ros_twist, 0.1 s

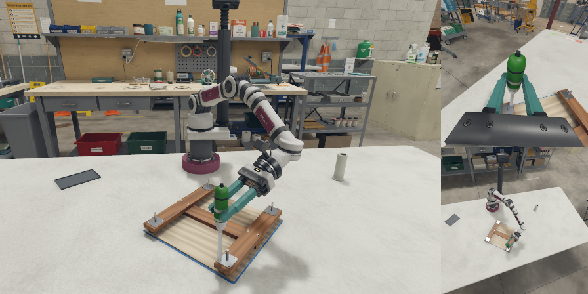R 608 3 937, 46 -79 -40, -87 -50 0, 31. Camera 1093 -66 1278, -92 13 -36, 13 99 2

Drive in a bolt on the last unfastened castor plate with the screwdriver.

twist: {linear: {x: 0.000, y: 0.000, z: 0.000}, angular: {x: 0.00, y: 0.00, z: 0.00}}
gripper: {position: 0.000}
